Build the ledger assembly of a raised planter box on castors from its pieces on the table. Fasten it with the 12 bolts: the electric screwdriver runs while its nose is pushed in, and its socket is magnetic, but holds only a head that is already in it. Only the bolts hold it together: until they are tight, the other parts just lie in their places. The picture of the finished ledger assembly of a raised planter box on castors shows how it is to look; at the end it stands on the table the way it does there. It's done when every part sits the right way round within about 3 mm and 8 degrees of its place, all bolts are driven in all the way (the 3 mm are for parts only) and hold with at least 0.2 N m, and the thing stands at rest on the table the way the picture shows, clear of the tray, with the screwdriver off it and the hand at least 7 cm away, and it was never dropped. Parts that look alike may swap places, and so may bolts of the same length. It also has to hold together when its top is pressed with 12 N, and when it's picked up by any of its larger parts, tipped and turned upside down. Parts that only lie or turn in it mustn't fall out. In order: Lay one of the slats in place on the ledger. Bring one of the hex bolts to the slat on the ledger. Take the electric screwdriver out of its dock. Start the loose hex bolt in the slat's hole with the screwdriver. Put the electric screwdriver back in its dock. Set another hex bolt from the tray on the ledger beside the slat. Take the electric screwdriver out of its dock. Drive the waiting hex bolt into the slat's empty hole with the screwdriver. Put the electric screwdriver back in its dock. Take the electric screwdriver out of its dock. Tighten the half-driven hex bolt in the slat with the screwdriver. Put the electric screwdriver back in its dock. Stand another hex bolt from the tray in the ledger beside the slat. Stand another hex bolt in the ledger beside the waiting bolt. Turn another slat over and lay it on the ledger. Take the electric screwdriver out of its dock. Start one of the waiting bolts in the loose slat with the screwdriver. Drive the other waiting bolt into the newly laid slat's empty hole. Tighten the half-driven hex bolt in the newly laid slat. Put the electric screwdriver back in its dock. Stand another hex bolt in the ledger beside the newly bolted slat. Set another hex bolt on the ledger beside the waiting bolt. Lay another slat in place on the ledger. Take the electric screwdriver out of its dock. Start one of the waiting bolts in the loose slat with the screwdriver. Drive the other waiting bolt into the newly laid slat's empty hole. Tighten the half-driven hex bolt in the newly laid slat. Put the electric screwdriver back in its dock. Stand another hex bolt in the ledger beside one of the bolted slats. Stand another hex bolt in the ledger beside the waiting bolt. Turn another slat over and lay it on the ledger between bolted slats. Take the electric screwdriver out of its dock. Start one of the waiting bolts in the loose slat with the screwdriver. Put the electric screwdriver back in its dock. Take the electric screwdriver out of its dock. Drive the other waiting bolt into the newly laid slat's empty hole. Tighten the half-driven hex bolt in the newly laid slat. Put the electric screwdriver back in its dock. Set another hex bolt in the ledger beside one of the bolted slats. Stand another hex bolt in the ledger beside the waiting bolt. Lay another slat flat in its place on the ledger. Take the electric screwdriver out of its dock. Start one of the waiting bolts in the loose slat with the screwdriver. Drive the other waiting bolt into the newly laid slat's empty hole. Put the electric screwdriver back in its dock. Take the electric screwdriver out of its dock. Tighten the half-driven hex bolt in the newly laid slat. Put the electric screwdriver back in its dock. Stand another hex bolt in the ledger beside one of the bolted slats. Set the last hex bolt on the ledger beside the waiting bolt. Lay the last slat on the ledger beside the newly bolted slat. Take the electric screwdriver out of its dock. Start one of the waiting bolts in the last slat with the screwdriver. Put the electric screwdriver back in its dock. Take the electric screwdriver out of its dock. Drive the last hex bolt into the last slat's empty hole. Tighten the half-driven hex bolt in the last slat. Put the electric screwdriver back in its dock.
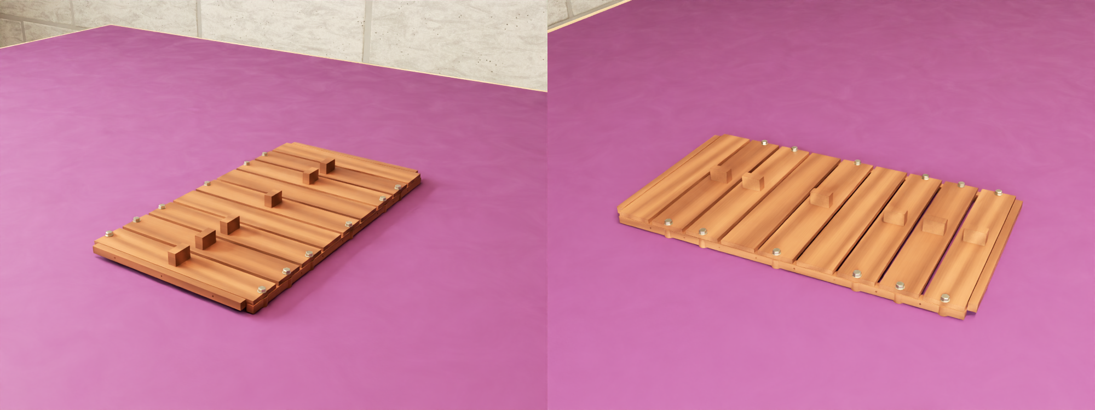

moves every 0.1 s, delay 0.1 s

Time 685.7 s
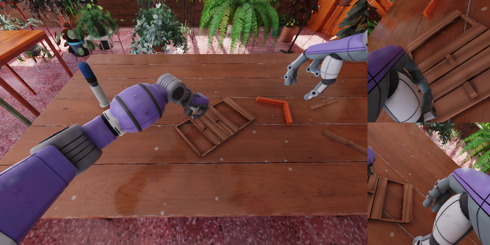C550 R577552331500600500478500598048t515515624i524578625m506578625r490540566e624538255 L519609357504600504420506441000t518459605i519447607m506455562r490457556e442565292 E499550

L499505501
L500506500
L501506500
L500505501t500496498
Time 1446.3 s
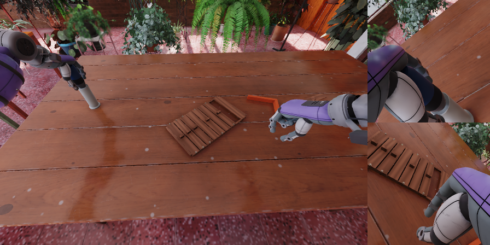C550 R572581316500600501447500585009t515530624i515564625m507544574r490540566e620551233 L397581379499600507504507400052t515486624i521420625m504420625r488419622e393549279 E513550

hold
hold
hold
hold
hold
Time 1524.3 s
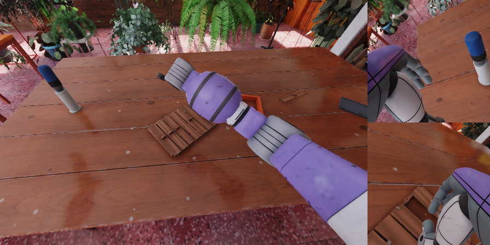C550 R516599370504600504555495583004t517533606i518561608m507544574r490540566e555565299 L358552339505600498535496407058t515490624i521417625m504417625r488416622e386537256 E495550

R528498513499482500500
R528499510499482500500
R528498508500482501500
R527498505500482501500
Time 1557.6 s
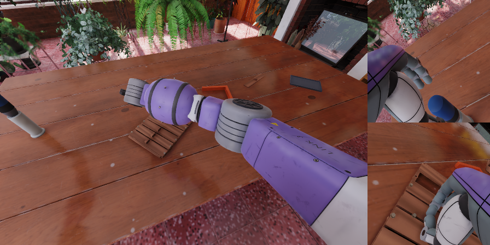C550 R483609364503600505555494583000t518540605i519553607m506545562r490543556e533554302 L358552339505600498535496407058t515490624i521417625m504417625r488416622e386537255 E495550

R500504500
R501504500
R500504500t500502499i500497499
Rt500501500i500499500
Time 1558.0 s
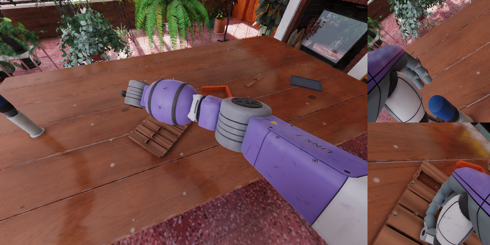C550 R483611363503600505556494583000t518540605i519553607m506545562r490543556e533553302 L358552339505600498535496407058t515490624i521417625m504417625r488416622e386537255 E495550

Rt500499500i500501500
Rt500498500i500502500
Rt500497500i500503500
Ri500503500m500500502r500499503
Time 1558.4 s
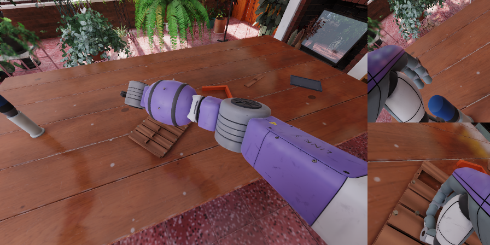C550 R483611364503600505556494583000t518539605i519554608m506545562r490543556e532554302 L358552339505600498535496407058t515490624i521417625m504417625r488416622e386537255 E495550

Rm500498507r500499505
Rt500499501m500499508r500499505
Rm500499507r500499506
Ri500501500m500500505r500499505
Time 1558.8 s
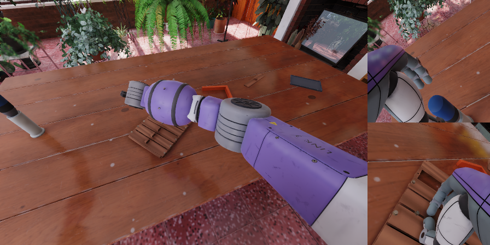C550 R483611363503600505556494583000t518537606i519557608m506543570r490542561e532554302 L358552339505600498535496407058t515490624i521417625m504417625r488416622e386537255 E495550

Ri499501500m500500502r500499504
R500502500m500500502
R500503500
R500504500r500500501
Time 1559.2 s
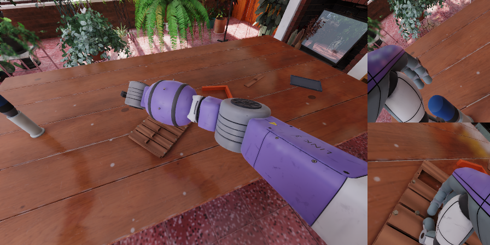C550 R483612364503600505556494583000t518537607i518558608m506543573r490540565e532554302 L358552339505600498535496407058t515490624i521417625m504417625r488416622e386537255 E495550

R500503500
R500500500
hold
Rt500499500
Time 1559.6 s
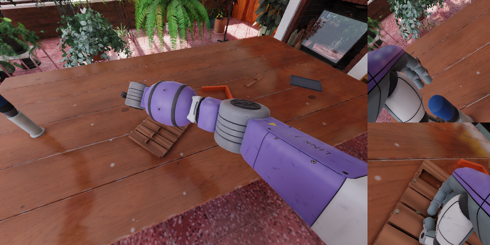C550 R483612364503600505555494583000t518537606i518558608m506543574r490540566e532554302 L358552339505600498535496407058t515490624i521417625m504417625r488416622e386537256 E495550

hold
hold
hold
hold
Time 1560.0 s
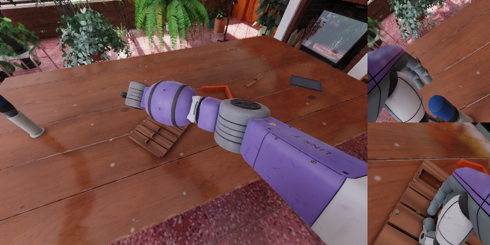C550 R483612364503600505556494583000t517536606i518558608m506543574r490540566e532554302 L358552339505600498535496407058t515490624i521417625m504417625r488416622e386537255 E495550

hold
R500499499
R500499499500499499500
R500500500
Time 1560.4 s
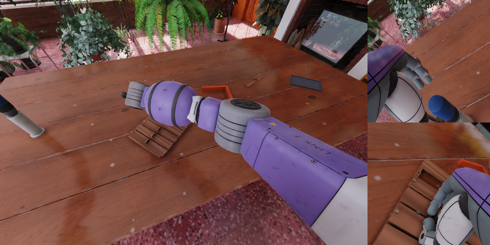C550 R483612363503600505555494583000t517536606i518558608m506543574r490540566e532554302 L358552339505600498535496407058t515490624i521417625m504417625r488416622e386537255 E495550

R500500501500500500500
R501499503
hold
hold
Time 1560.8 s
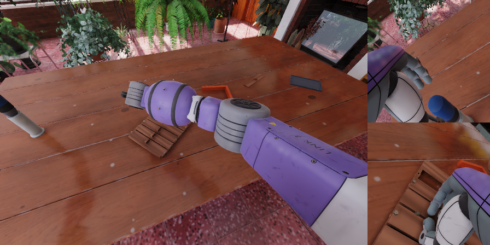C550 R483612364504600505555494583000t517536606i518558608m506543574r490540566e532554302 L358552339505600498535496407058t515490624i521417625m504417625r488416622e386537255 E495550

R499500498
R497500495
hold
hold
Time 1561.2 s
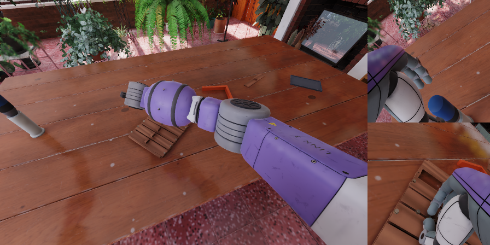C550 R482612363504600505555494583000t517536606i518558608m506543574r490540566e532554302 L358552339505600498535496407058t515490624i521417625m504417625r488416622e386537255 E495550

R501500501
R502500503
R502500504
R501500502
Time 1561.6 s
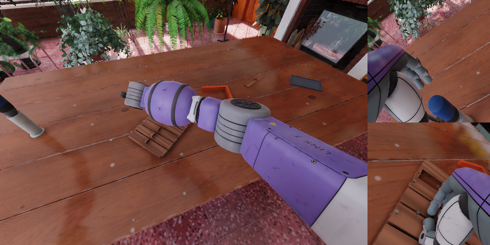C550 R483612364504600505555494583000t517536606i518558608m506543574r490540566e532554302 L358552339505600498535496407058t515490624i521417625m504417625r488416622e386537255 E495550

R500500499
R500500498t500499500i500501500
R499497498
R500492499t500498500i500502500e502493503
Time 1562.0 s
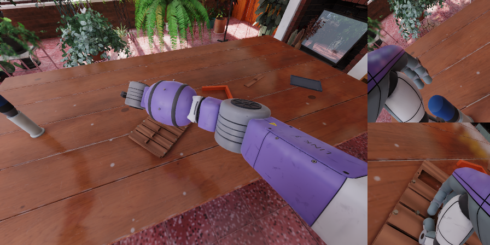C550 R483612364504600505555494583000t517536606i518558608m506543574r490540566e532554302 L358552339505600498535496407058t515490624i521417625m504417625r488416622e386537256 E495550

R502488498
R504487497t500498500i500502500
R505489496
R506489496
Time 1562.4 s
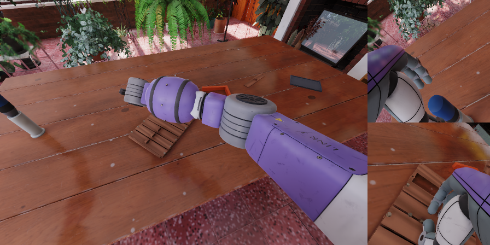C550 R484607362503600505555494583003t517534606i518561608m506543574r490540566e535552303 L358553339505600498535496407058t515490624i521417625m504417625r488416622e386537255 E495550

R505492497
hold
hold
hold
hold
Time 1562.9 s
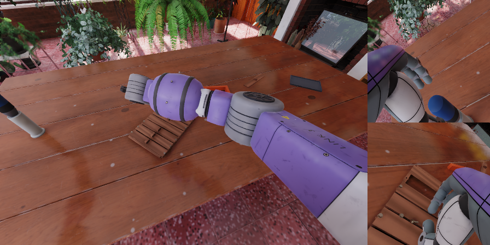C550 R486604361504600505555494583004t517533606i518561608m506543574r490540566e538551304 L358553339505600498535496407058t515490624i521417625m504417625r488416622e386537255 E495550

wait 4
R500501500
R500503501
R500504501
R500505501
R500505501
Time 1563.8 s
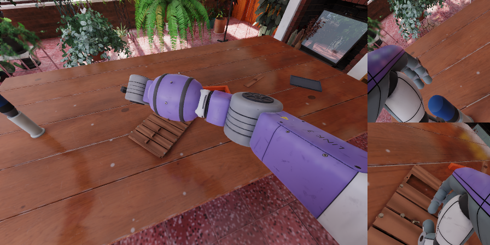C550 R486605362504600505555494583004t517533606i518561608m506543574r490540566e538552304 L358552339505600498535496407058t515490624i521417625m504417625r488416622e386537255 E495550

R499505501
R499505501
R499505501
R500505501
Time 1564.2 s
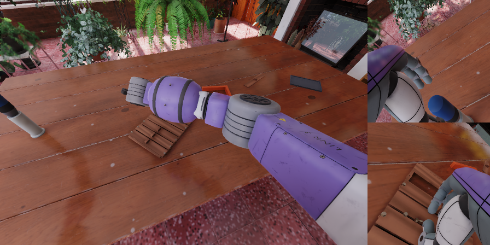C550 R485607362504600505555494583004t517533606i518561608m506543574r490540566e537552304 L358552339505600498535496407058t515490624i521417625m504417625r488416622e386537255 E495550

R500505502
R499505502
R499504501
R500504500
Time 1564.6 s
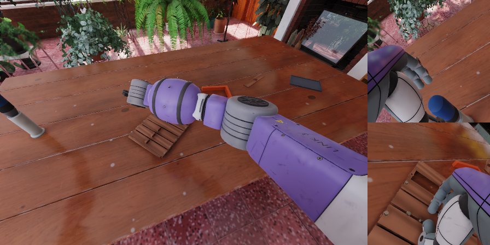C550 R485610363504600505555494583004t517533606i518561608m506543574r490540566e536553303 L358552339505600498535496407058t515490624i521417625m504417625r488416622e386537255 E495550

R500504500
R500504500
hold
hold
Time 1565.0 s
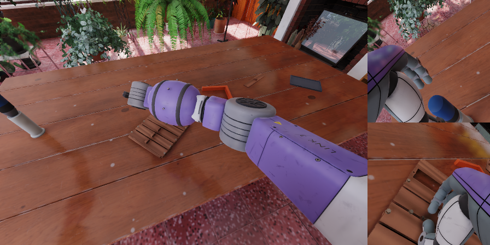C550 R485611363504600505555494583004t517533606i518561608m506543574r490540566e535554303 L358552339505600498535496407058t515490624i521417625m504417625r488416622e386537255 E495550

hold
hold
R500502500
R500503500
R500503500
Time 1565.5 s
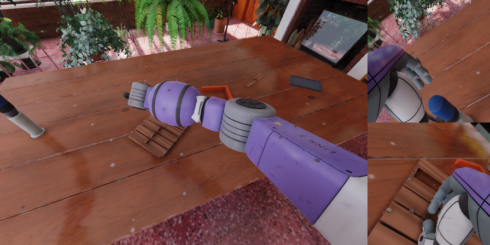C550 R485612363504600505555494583004t517533606i518561608m506543574r490540566e535554303 L358552339505600498535496407058t515490624i521417625m504417625r488416622e386537255 E495550

R500502500
R500502500
R500500500t500499501
hold
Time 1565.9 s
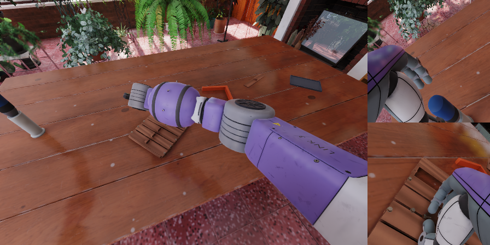C550 R485612363503600505555494583004t517533606i518561608m506543574r490540566e535554302 L358552339505600498535496407058t515490624i521417625m504417625r488416622e386537256 E495550

hold
hold
hold
hold
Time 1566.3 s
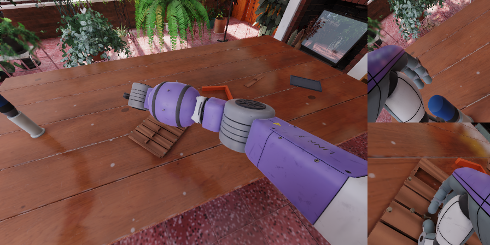C550 R485612363503600505555494583004t517533606i518561608m506543574r490540566e535554302 L358553339505600498535496407058t515490624i521417625m504417625r488416622e386538255 E495550

Rt500503501i500497500
R499500499t500503499i500497499r500500499
Rt501510496i501491496m500500498r500500497
R501500501t502515492i503487492m500500497
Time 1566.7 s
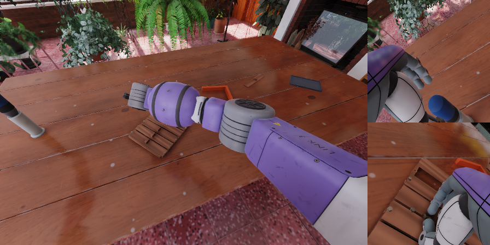C550 R485612363504600505555494583000t517536606i518559607m506543574r490540566e535554302 L358552339505600498535496407058t515490624i521417625m504417625r488416622e386537255 E495550

R502499503m500500497r500500497
R502499502t501507496i500494497m500500497r500500497
R500500499t499494503i496505504m500500503r500500503
R497501495
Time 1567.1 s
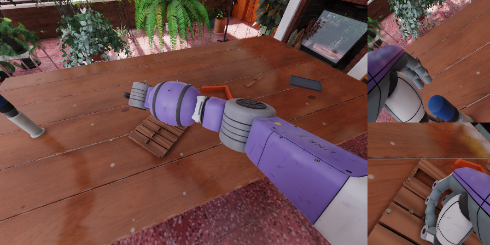C550 R485612363504600505555494583000t518542603i521553604m506543570r490540562e535554302 L358552339505600498535496407058t515490624i521417625m504417625r488416622e386537255 E495550

R495501494m500500502
Rm500501501
R500500500t500499501
R503500504
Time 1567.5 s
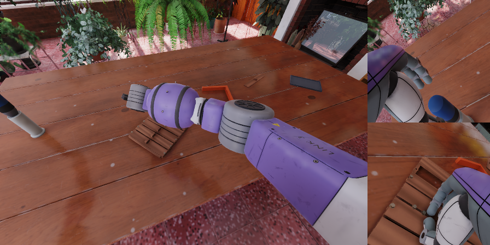C550 R484612362504600505555494583000t517537606i519557608m506543573r490540566e535555302 L358553339505600498535496407058t515490624i521417625m504417625r488416622e386537255 E495550

R504500505m500500501
R503500503
R500500500
R498500497
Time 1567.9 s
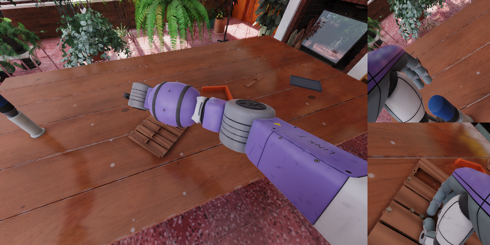C550 R485612363504600505555494583000t517536606i519557608m506544574r490540566e535555302 L358552339505600498535496407058t515490624i521417625m504417625r488416622e386537255 E495550

R497501495
R498501497
hold
R501500502
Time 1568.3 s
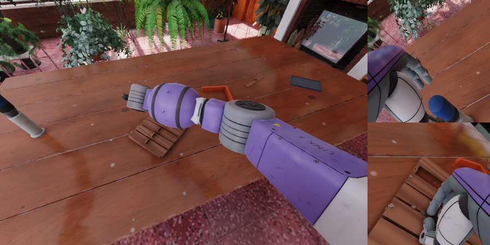C550 R484612362504600505555494583000t517537606i519557608m506544574r490540566e535555302 L358552339505600498535496407058t515490624i521417625m504417625r488416622e386537255 E495550

R501498502t500498500i499501500
R501494501t500497500
R501490500i499502500
R503488498i500502500
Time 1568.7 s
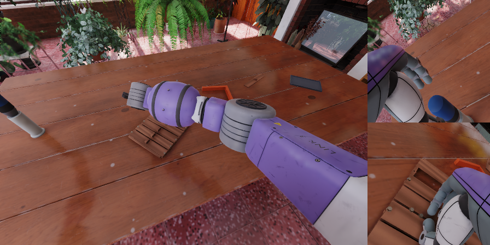C550 R485611362504600505555494583001t517535606i518558608m506544574r490540566e535554302 L358553339505600498535496407058t515490624i521417625m504417625r488416622e386537255 E495550

R505488497t501498500i500503500
R507488496t500499500i500502500
R507489496
hold
